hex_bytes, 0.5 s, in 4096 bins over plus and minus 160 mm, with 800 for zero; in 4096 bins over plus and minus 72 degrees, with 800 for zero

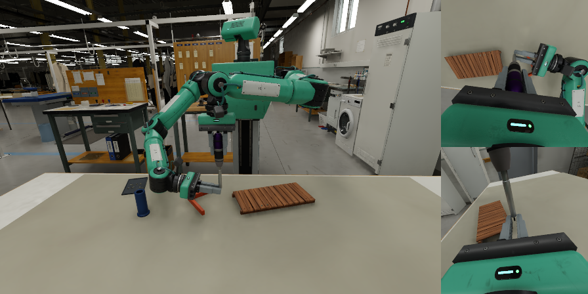R -23 388 654, 98 16 -9, -10 0 -100, 11. L -15 244 652, 0 100 0, -100 0 10, 29. Base. Camera 515, -1 33 94, 100 4 0

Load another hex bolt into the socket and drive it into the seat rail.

7FC7FC6F4800800800E918047FC7F8800800800FF3800800800
